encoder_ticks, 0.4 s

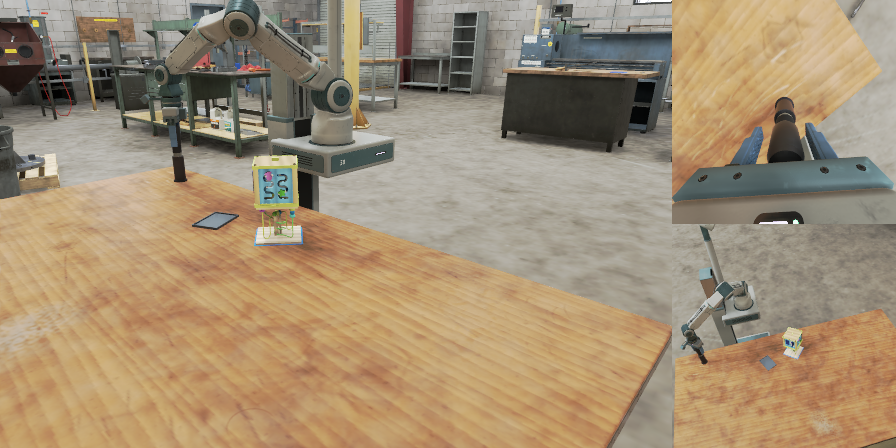R joints 101 48 -50 95 43 57 -37, -317 -392 902, 0 0 -100, -78 63 0, 60. Torso joints 507. Base. Camera 1284 -1206 1231, -66 66 -35, 71 71 0
3192,2597,1482,3134,2532,2695,1632,60,507,0,0,2048

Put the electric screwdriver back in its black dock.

3188,2582,1472,3128,2518,2713,1641,60,507,0,0,2048
